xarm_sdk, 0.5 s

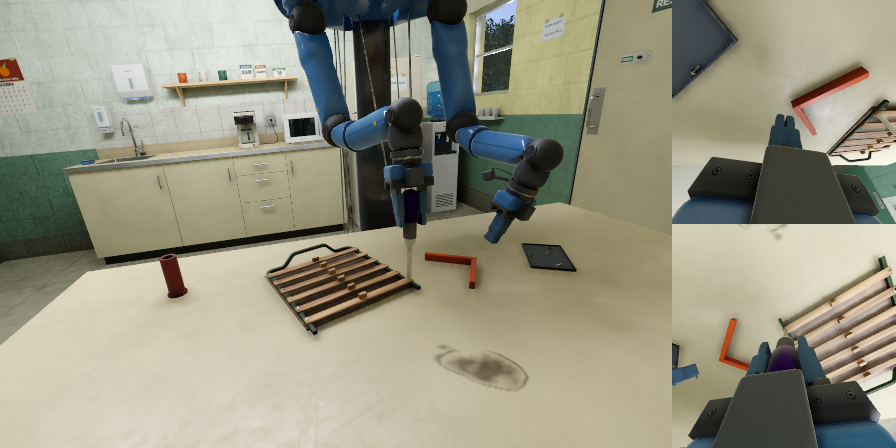R 554 7 172, 19 2 -98, 18 -98 1, 39. L 459 235 77, -18 -34 -92, 47 -85 22, 2. Base. Camera 1224 -130 412, -94 -4 -33, -2 100 -8
right.set_servo_cartesian([554.5, 7.1, 171.6, 179.3, -10.8, 10.4])
right.set_gripper_position(351)
left.set_servo_cartesian([459.4, 234.8, 76.9, 166.6, 18.2, 24.7])
left.set_gripper_position(15)
base.move(0.0, 0.0, 0.0)

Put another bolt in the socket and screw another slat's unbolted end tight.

right.set_servo_cartesian([555.0, 6.5, 165.5, 179.3, -11.1, 10.3])
right.set_gripper_position(265)
left.set_servo_cartesian([470.2, 201.4, 74.1, 169.1, 24.3, 46.7])
left.set_gripper_position(0)
base.move(0.0, -0.1, 0.0)
